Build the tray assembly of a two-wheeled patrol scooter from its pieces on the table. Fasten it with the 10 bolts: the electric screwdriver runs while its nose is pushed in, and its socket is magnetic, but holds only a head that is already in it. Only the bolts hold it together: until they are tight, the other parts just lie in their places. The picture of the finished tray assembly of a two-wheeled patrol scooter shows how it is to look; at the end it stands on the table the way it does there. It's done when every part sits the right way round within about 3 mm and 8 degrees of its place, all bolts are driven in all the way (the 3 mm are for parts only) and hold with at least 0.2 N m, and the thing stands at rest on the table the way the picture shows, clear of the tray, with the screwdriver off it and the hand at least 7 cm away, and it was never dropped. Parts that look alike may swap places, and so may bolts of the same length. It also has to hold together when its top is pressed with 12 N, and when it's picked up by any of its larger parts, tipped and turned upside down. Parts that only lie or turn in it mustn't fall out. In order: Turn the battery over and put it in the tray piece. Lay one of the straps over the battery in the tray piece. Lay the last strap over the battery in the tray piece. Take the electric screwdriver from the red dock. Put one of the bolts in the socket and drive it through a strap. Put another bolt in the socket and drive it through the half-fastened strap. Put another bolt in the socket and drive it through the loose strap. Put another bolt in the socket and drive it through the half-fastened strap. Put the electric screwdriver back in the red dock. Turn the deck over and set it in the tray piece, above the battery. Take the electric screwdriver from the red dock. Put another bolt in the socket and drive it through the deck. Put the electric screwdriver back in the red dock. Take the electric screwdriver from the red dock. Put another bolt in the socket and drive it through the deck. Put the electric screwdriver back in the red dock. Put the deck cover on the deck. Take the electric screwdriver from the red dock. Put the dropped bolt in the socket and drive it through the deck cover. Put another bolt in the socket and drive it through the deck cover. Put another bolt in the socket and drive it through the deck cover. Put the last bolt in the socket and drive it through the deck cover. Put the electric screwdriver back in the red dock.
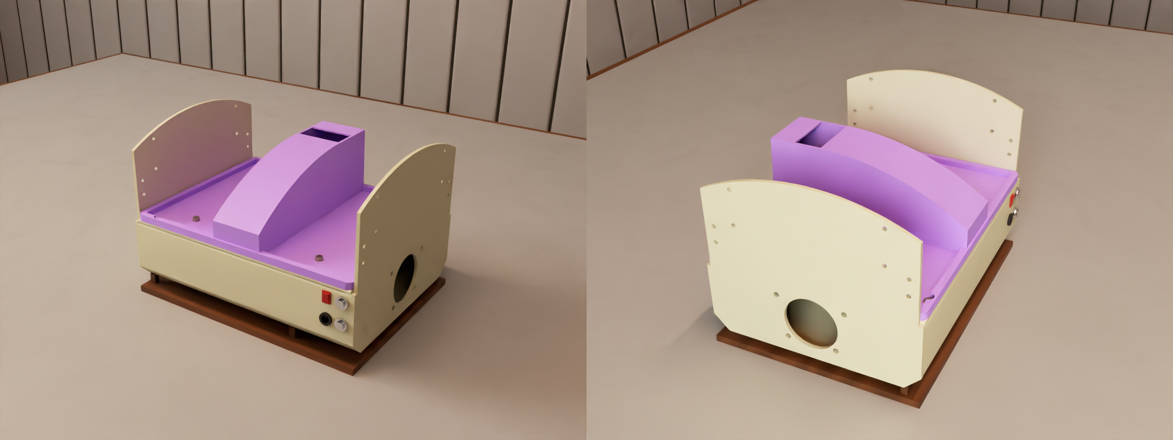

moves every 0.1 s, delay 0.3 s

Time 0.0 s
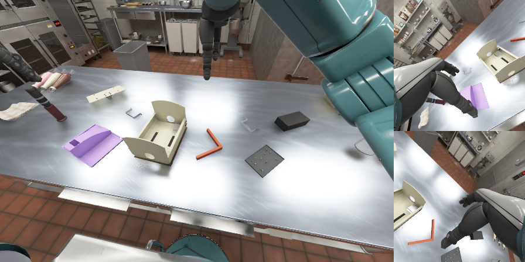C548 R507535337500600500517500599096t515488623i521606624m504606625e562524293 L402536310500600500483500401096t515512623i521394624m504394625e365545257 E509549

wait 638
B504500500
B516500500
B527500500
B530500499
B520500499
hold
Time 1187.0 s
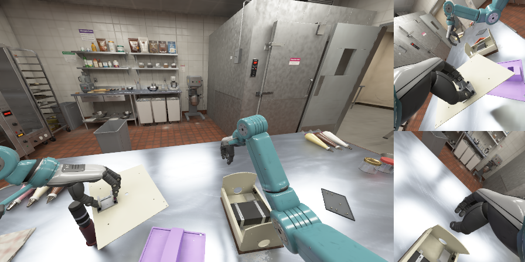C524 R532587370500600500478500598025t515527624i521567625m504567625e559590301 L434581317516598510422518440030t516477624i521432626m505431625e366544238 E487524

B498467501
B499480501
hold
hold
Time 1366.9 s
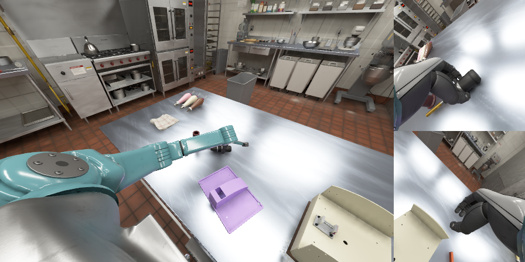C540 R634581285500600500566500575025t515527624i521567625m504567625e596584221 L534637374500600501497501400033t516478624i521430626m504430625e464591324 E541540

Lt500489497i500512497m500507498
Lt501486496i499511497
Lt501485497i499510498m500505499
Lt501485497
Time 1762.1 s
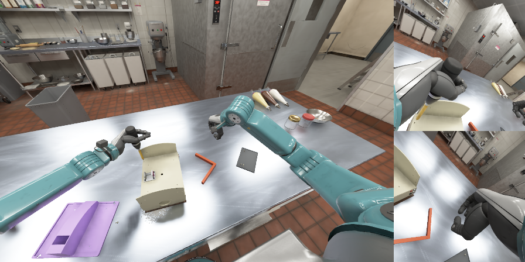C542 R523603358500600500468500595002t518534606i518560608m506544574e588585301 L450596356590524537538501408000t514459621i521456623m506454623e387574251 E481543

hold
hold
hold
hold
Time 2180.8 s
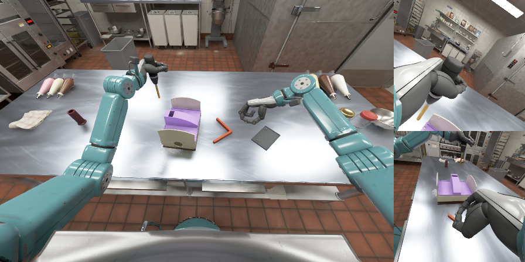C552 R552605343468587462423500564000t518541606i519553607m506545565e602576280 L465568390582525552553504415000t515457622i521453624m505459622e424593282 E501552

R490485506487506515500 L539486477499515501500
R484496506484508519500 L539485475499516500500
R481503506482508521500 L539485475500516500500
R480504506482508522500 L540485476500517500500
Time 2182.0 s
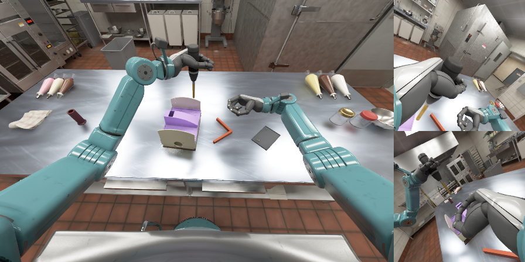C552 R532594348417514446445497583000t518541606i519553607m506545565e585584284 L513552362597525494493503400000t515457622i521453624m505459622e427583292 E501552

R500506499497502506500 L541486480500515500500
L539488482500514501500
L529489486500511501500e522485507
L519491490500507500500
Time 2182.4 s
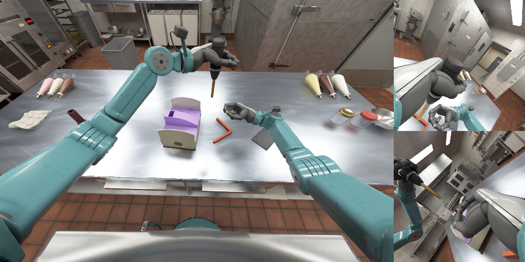C552 R529598349413485454453498588000t518541606i519553607m506545565e579590281 L530546351593524472470503405000t515457622i521453624m505459622e431573299 E501552

R499500500 L509495495500504500500
hold
hold
hold
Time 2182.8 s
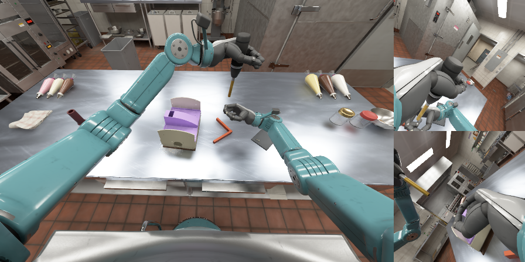C552 R529599349413483454454498589000t518541606i519553607m506545565e578590282 L543542344587524456454503411000t515457622i521453624m505459622e441568302 E501552

hold
L500499500
hold
hold
hold
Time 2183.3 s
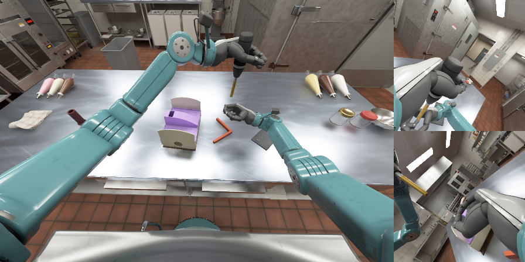C552 R529599349413483454454498589000t518541606i519553607m506545565e578590282 L543542344586524455453503412000t515457622i521453624m505459622e442567302 E501552

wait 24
Rt501503498
hold
Ri500498499
hold
hold
hold
hold
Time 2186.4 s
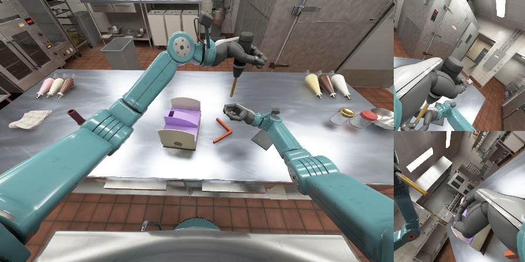C552 R529599349413483454454498589000t519541606i519553607m506545565e578590282 L543542344586524455453503412000t515457622i521453624m505459622e442567302 E501552

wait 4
L500506501501498501500
L500516502501496501500
L501524502500494500500t511468482
L503527502500494500500
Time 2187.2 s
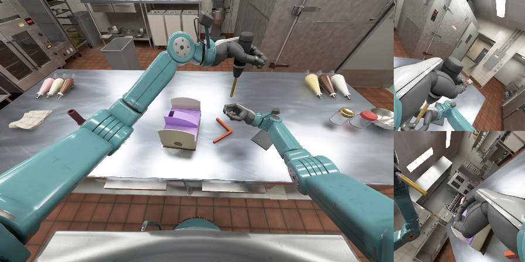C552 R529599349413483454454498589000t519541606i519553607m506545565e578590282 L543542344586524455453503412000t515457622i521453624m505459622e442567302 E501552

L503525502500494501500
L502520502501495501500
L500513502501497501500
hold
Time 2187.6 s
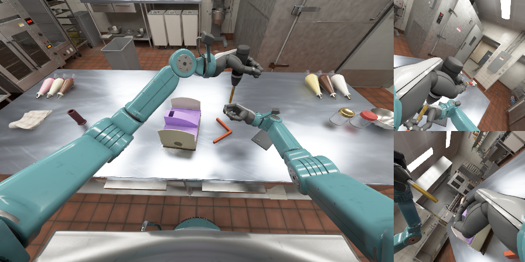C552 R529599349413483454454498589000t519541606i519553607m506545565e578590282 L544551345589524462460503408000t515457622i521453624m505459622e441573299 E501552

L500500500
hold
hold
hold
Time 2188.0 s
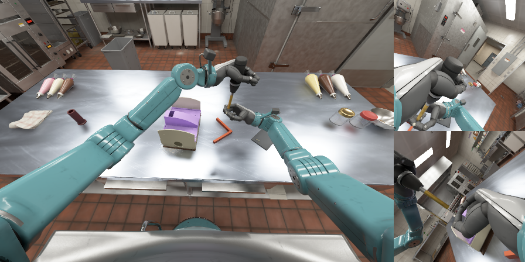C552 R529599349413483454454498589000t519541606i519553607m506545565e578590282 L545557346591524466465504407000t515457622i521453624m505459622e440577297 E501552

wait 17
Rt500503499
hold
hold
hold
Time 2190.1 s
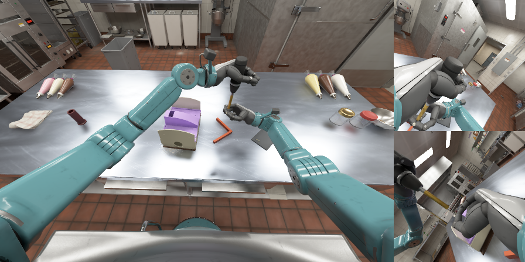C552 R529599349413483454454498589000t519541606i519553607m506545565e578590282 L545557346591525466464504407000t515457622i521453624m505459622e440576297 E501552

Rt500503498
hold
hold
hold
hold
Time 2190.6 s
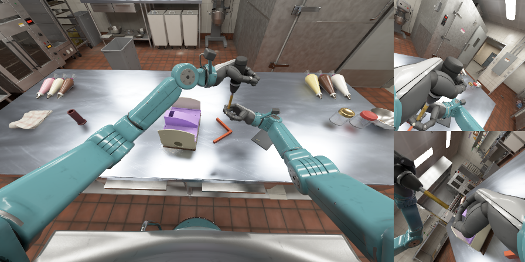C552 R529599349413483454454498589000t519541606i519554607m506545565e578590282 L545557346591525466464504407000t515457622i521453624m505459622e440576297 E501552

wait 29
Li496532478
hold
hold
Ri500497498
hold
hold
hold
hold
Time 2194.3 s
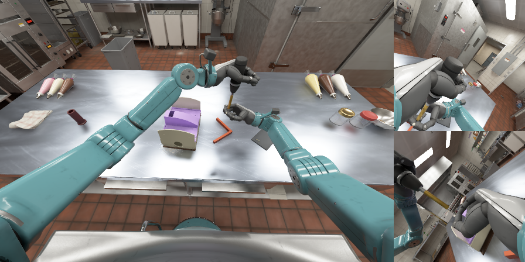C552 R529599349413483454454498589000t518541606i519554607m506545565e578590282 L545557346591525466464504407000t515457622i521453624m505459622e440576297 E501552

L499501500500501500500
L498503500500503500500
L497504500500505501500
L498505499500505501500
L498505498500504500500
L498505498500504500500
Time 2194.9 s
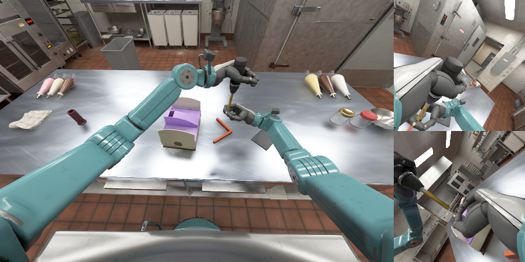C552 R529599349413483454454498589000t518541606i519553607m506545565e578590282 L544558346590524465463504407000t515457622i521453624m505459622e440577297 E501552

Rt499503498 L498505499
L499506500500501501500
L499505500
L500503500
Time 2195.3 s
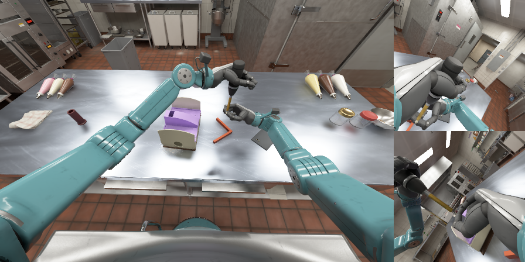C552 R529599349413483454454498589000t518541606i519553607m506545565e578590282 L543560345588524458457503410000t515457622i521453624m505459622e441577297 E501552

hold
L499500500
hold
hold
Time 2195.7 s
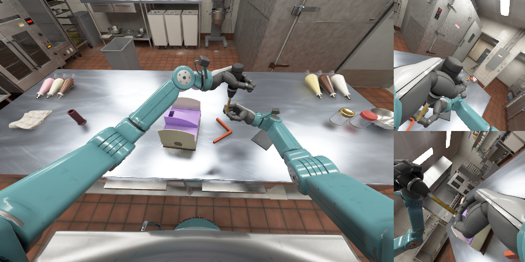C552 R529599349413483454454498589000t518541606i519554607m506545565e578590282 L543562345587524458456503410000t515457622i521453624m505459622e441578296 E501552

L500499499
L501499499
hold
L501499500
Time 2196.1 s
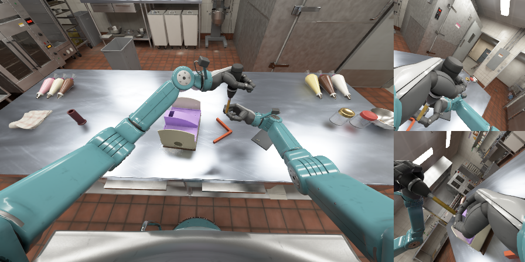C552 R529599349413483454454498589000t517541606i519554607m506545565e578590282 L543562345587524458456503410000t515457622i521453624m505459622e441578296 E501552

hold
L500499501
L499499501
L498500501
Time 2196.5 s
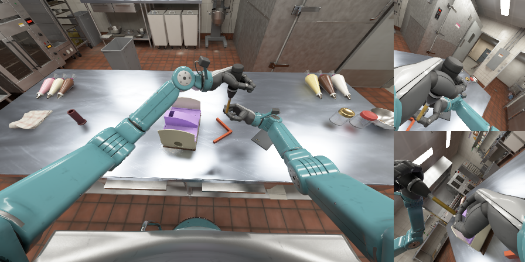C552 R529599349413483454454498589000t517541606i519554607m506545565e578590282 L543562345587524458456503410000t515457622i521453624m505459622e441578296 E501552

L498500500
L499500499
Rt501503499
L500500499
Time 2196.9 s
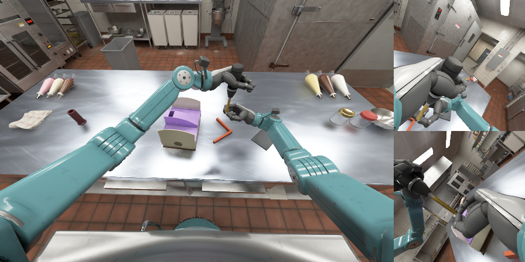C552 R529599349413483454454498589000t517541606i519554607m506545565e578590282 L543562345587524458456503410000t515457622i521453624m505459622e441578296 E501552

R500499500 L500500499
L501500499
hold
L502500500
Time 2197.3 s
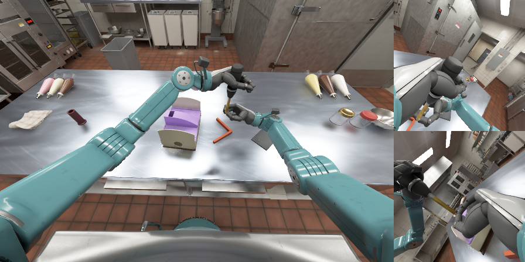C552 R529599349413483454454498589000t518541606i519554607m506545565e578590282 L543562345587524458456503410000t515457622i521453624m505459622e441578296 E501552

L501500501
Rt501503498 L500500501
L498500501
L498500501
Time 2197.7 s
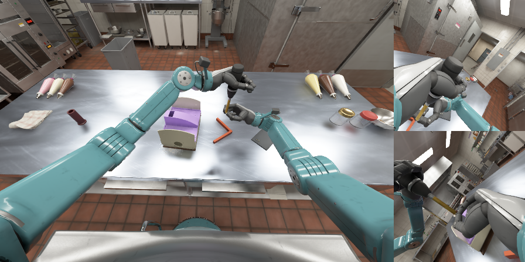C552 R529599349413483454454498589000t518541606i519554607m506545565e578590282 L543562345587524458456503410000t515457622i521453624m505459622e441578296 E501552

Le497499501
L499500499
hold
hold
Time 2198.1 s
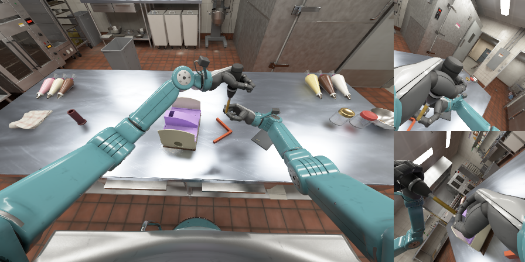C552 R529599349413483454454498589000t518541606i519554607m506545565e578590282 L543562345587524458456503410000t515457622i521453624m505459622e441578296 E501552

L501500499
hold
L501500499
hold
L500497499
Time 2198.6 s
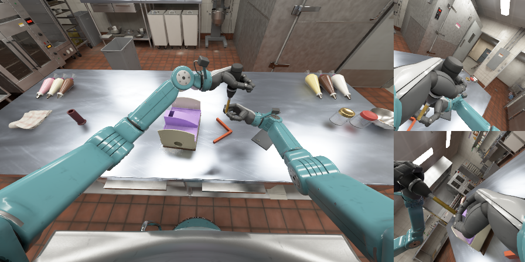C552 R529599349413483454454498589000t518541606i519554607m506545565e578590282 L543562345587524458456503410000t515457622i521453624m505459622e440578297 E501552

L500491500
L501487501
L503486503
L502490503
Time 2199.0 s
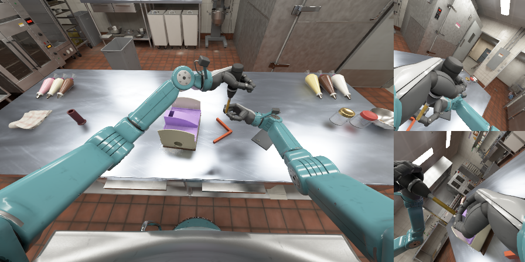C552 R529598349413483454454498589000t518541606i519554607m506545565e578590282 L543562344587524458456503410000t515457622i521453624m505459622e440577297 E501552

R500501500
hold
hold
R500500499 L500499500
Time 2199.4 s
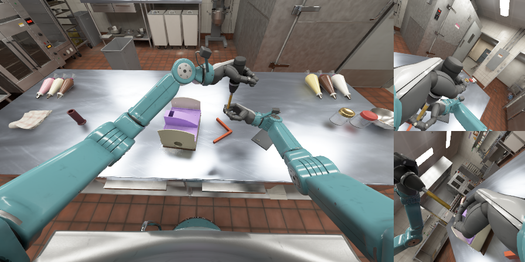C552 R529598349413483454454498589000t518541606i519554607m506545565e578590282 L544557345587524458456503410000t515457622i521453624m505459622e441575298 E501552

hold
hold
hold
hold
hold
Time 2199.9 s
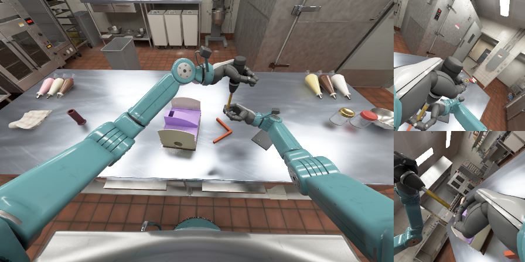C552 R529599349413483454454498589000t518541606i519554607m506545565e578590281 L544557345587524458456503410000t515457622i521453624m505459622e441575298 E501552

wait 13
Ri501497499
hold
hold
hold
hold
hold
hold
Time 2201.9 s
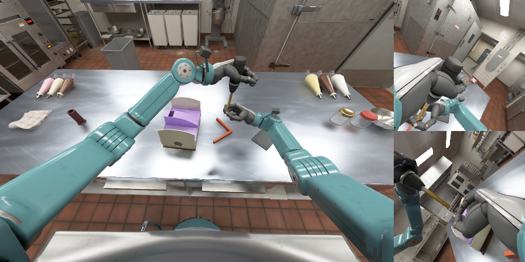C552 R529599349413483454454498589000t518541606i520553608m506545565e578590281 L544557345587524458456503410000t515457622i521453624m505459622e441575298 E501552

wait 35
Rt501503498
hold
hold
hold
hold
hold
R500500500499500502500
R500500500498500505500
